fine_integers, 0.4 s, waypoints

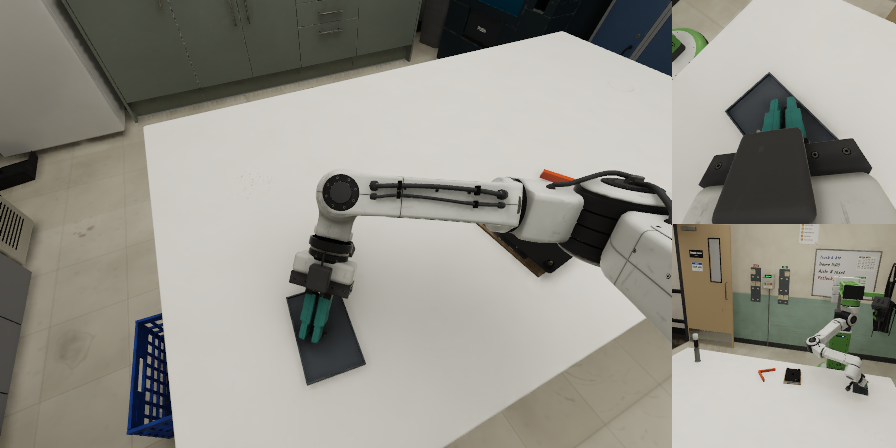R 672 132 23, -56 50 -65, 66 75 0, 10. Base. Head -25 52. Camera 510 163 507, 56 -26 -79, -42 -91 0
67208,13151,2279,-8207,-21626,-3786,1004,0,0,0,-4361,9072

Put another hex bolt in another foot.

67221,13153,2338,-8206,-21626,-3787,365,-2,-5,-2,-4351,9080
